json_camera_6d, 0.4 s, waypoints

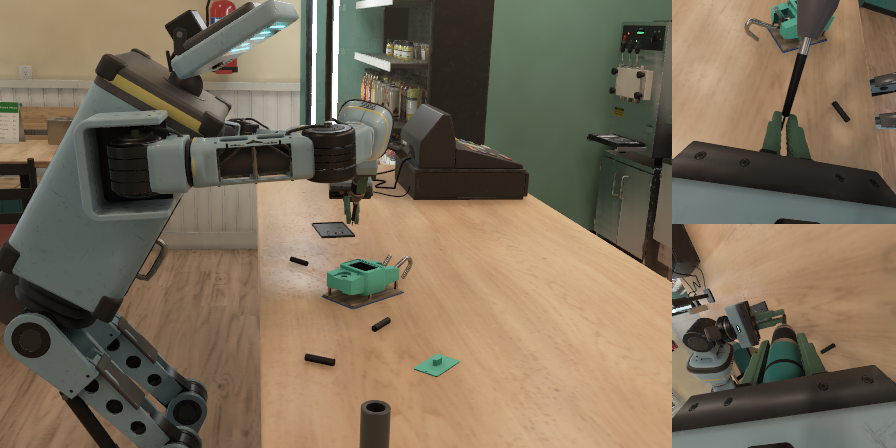R 58 -102 1803, -7 58 81, 6 82 -57, 37. L 43 -14 1942, 5 86 -51, -100 0 -10, 9. Base. Camera 578, 2 -97 -26
{"right": {"position": [0.058, -0.102, 1.803], "rotation": [0.995, -0.009, 0.096, 0.063, 0.816, -0.574], "gripper": 0.037}, "left": {"position": [0.043, -0.014, 1.942], "rotation": [0.082, -0.511, -0.856, -0.995, 0.002, -0.096], "gripper": 0.009}, "base": [0.000, 0.000, 0.000]}

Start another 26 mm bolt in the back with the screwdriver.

{"right": {"position": [0.058, -0.103, 1.802], "rotation": [0.995, -0.007, 0.098, 0.063, 0.818, -0.572], "gripper": 0.000}, "left": {"position": [0.043, -0.015, 1.942], "rotation": [0.083, -0.509, -0.857, -0.995, 0.003, -0.098], "gripper": 0.024}, "base": [0.000, 0.000, 0.000]}
